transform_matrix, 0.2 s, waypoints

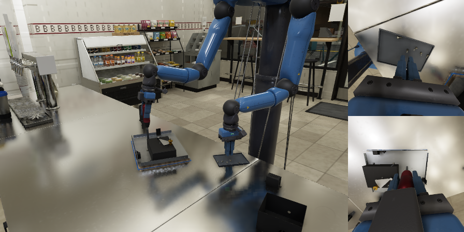R 618 -272 187, 19 -5 -98, -26 -97 0, 36. L 408 107 39, 0 1 -100, 89 -46 0, 9. Base. Camera 1241 693 597, -61 -72 -35, -76 65 -3
right matrix: 0.947 -0.261 0.185 0.618 -0.256 -0.965 -0.054 -0.272 0.193 0.003 -0.981 0.187; gripper: 0.036
left matrix: 0.463 0.886 -0.002 0.408 0.886 -0.463 0.007 0.107 0.005 -0.004 -1.000 0.039; gripper: 0.009
base: 0.000 0.000 0.000

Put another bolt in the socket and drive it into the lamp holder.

right matrix: 0.948 -0.261 0.182 0.618 -0.256 -0.965 -0.052 -0.272 0.190 0.002 -0.982 0.188; gripper: 0.000
left matrix: 0.463 0.886 -0.001 0.408 0.886 -0.463 0.007 0.107 0.005 -0.004 -1.000 0.039
